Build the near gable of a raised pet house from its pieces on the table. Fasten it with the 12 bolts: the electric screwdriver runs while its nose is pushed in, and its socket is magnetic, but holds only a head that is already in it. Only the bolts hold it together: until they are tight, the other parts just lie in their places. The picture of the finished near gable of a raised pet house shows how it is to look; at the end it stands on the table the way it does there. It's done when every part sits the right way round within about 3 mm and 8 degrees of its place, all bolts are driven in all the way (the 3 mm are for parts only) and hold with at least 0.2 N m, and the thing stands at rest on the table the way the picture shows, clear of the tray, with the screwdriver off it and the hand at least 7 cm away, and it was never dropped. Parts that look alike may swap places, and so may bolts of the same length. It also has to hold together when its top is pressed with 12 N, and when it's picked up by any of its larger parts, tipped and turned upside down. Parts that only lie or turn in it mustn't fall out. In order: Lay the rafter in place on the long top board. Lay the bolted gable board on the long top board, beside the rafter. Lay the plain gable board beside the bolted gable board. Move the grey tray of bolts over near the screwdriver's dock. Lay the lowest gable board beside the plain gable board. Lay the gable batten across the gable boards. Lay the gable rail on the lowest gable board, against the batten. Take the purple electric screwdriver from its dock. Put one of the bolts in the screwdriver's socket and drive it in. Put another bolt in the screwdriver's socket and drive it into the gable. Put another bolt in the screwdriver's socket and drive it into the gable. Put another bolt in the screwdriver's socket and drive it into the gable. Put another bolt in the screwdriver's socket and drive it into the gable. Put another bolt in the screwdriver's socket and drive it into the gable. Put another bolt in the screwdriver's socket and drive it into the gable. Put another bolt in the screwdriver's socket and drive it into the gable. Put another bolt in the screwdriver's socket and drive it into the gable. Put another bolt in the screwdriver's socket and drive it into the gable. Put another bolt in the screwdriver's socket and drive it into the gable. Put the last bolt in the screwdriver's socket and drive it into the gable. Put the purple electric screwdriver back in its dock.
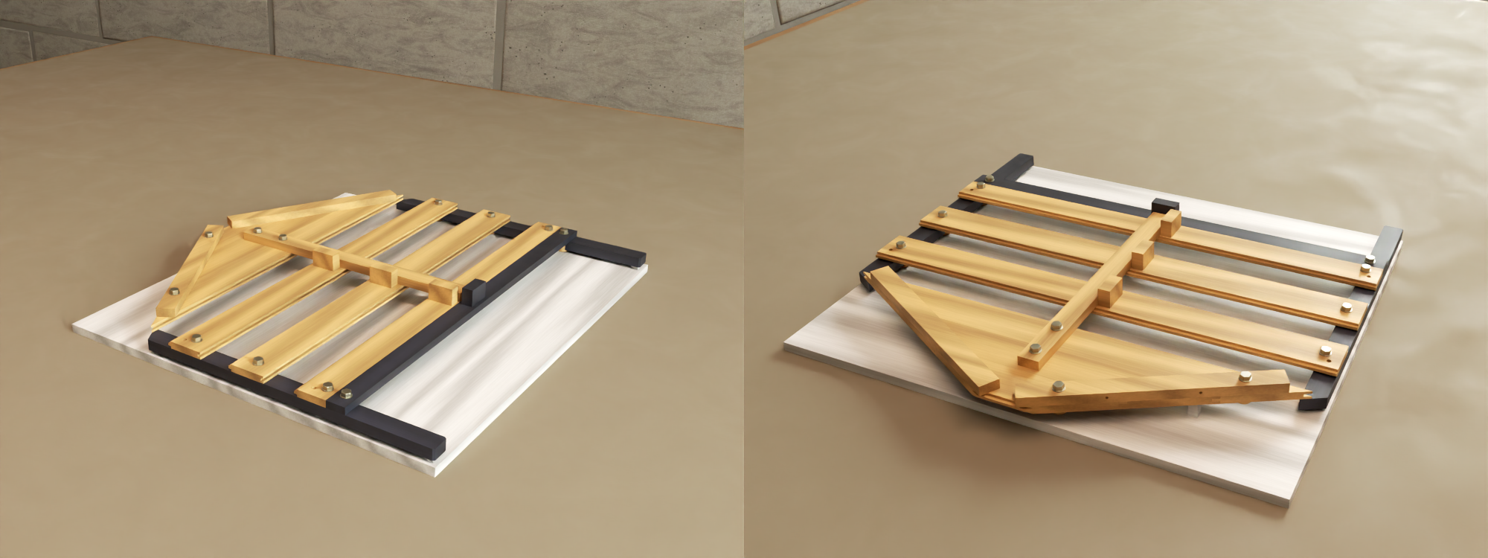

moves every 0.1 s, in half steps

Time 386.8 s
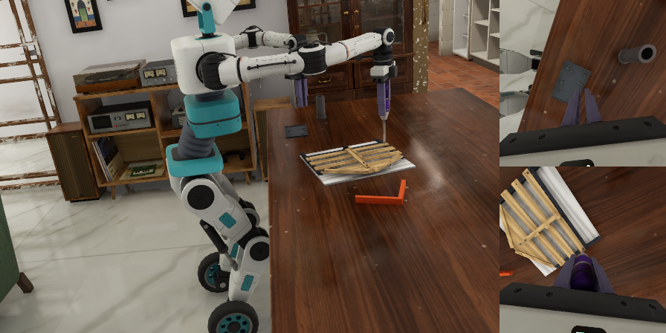C522 R603631665500600499554501584036e539568626 L537638749499600500585501553012e491568808

R500504500
R500506500
R500498500
hold
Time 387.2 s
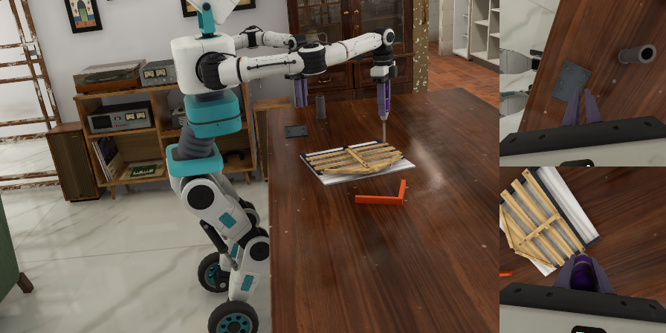C522 R603631665500600499554501584036e539568626 L537638749499600500585501553012e491568808

hold
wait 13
R500500500
hold
R499500502
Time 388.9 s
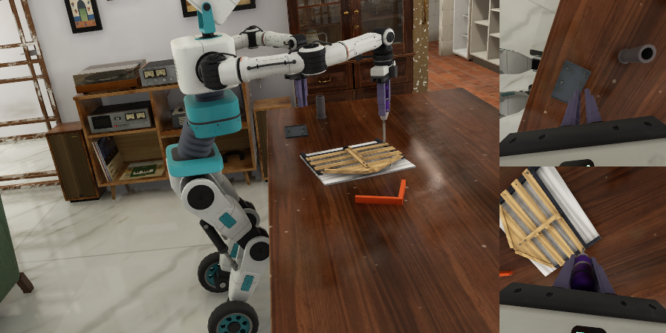C522 R603631665500600499554501584036e539568625 L537638749499600500585501553012e491568808

hold
R500502503
R500500500
R501500498
